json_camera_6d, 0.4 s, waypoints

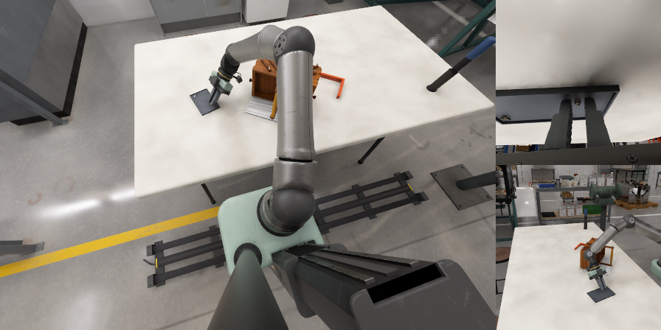R -173 -307 798, -53 67 52, 60 73 -33, 13. Base. Camera 625, 0 -40 -91
{"arm": {"position": [-0.173, -0.307, 0.798], "rotation": [0.596, -0.139, 0.791, 0.603, 0.728, -0.327], "gripper": 0.013}, "base": [0.000, 0.000, 0.000]}

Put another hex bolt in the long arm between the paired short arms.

{"arm": {"position": [-0.173, -0.307, 0.798], "rotation": [0.597, -0.139, 0.790, 0.603, 0.728, -0.328], "gripper": 0.000}, "base": [0.000, 0.000, 0.000]}
